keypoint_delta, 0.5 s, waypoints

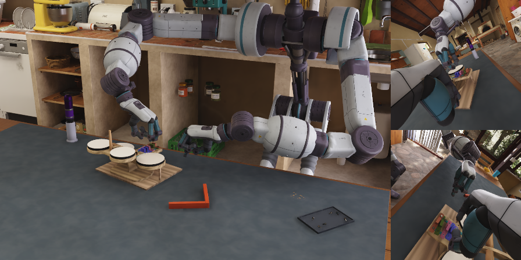R -188 677 1606, 0 100 0, 85 0 -52, 12, tips 24 35 133, 26 82 135, 8 55 93. L -28 710 1557, -44 88 17, 88 46 -12, 0, tips 29 -54 101, 26 -60 154, 8 -54 93. Base. Camera 1547, 0 37 93, 100 0 0

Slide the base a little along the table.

R500500500496500502503500498t500500500i500500500m500500500 L463534507t500499499i500500500m500499500 B500500500
